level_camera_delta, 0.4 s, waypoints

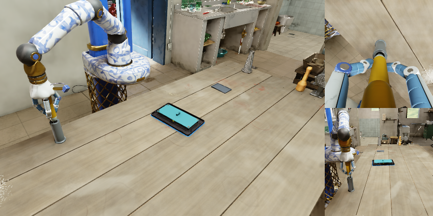R -440 525 701, 0 100 4, -45 4 -89, 19, tips 0 -20 146, 9 17 145, -13 5 145. Base. Camera 679, 2 57 82, 100 -4 0

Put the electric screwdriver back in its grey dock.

R500512500500500500509t501534478i469465463m535485471
